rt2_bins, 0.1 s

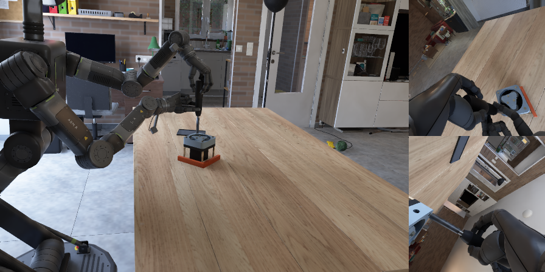R 606 87 214, 97 -23 -2, 23 97 4, 23, tips 15 27 124, 24 64 125, 7 65 124, -10 43 56, -22 42 51. L 609 78 293, -1 3 -100, -88 48 3, 23, tips 16 -26 124, 24 -61 125, 6 -67 124, -10 -44 56, -22 -42 51. Base. Camera 339 -1270 536, 21 93 -31, 98 -20 5

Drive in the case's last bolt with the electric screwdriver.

0 128 128 128 128 128 128 234 128 128 128 128 128 128 128 128 128 128 128 128 128 128 128 128 128 128 128 128 128 232 128 128 128 128 128 128 128 128 128 128 128 128 128 128 128 128 128 128
